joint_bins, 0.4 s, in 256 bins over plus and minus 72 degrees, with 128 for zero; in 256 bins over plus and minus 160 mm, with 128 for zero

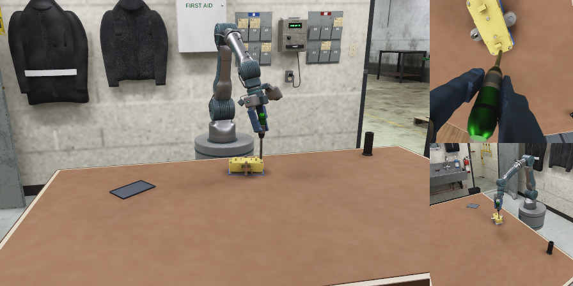R joints -35 9 110 14 47 -42, 423 329 191, 10 28 -95, -93 37 2, 30. Torso joints 17. Base. Camera 1818 651 550, -89 -35 -28, -36 93 -2

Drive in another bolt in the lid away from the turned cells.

127 128 128 128 128 129 1 128 128 128 128
